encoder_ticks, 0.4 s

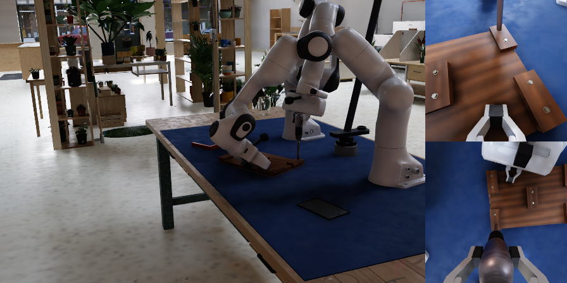R joints -13 -19 83 152 9 18 43, 276 60 194, 34 12 -93, 34 -94 0, 34. L joints 31 43 -3 104 27 79 16, 447 69 30, -77 -7 -64, -10 100 0, 0. Camera 1181 1678 610, -30 -92 -26, -95 32 -3
1896,1828,2990,3774,2146,2248,2540,34,2396,2541,2011,3236,2355,2950,2228,0

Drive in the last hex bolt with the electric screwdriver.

1880,1831,3005,3778,2143,2236,2544,0,2397,2545,2011,3237,2355,2945,2227,0
